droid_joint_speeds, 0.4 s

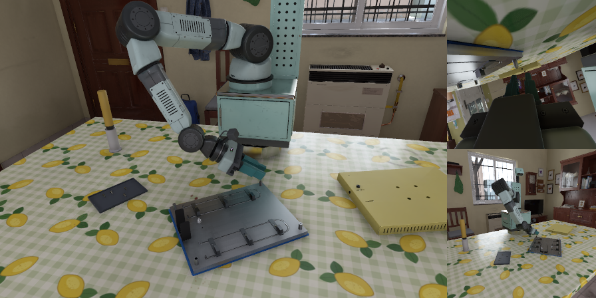R joints 48 73 28 125 34 32 25, 273 52 820, -14 86 -48, -99 -8 15, 17. Camera 1001 154 1282, -85 -25 -46, -26 96 -4

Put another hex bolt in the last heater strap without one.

[-0.46, -0.52, 0.18, 0.53, 0.88, -1.30, 0.82, 0.85]
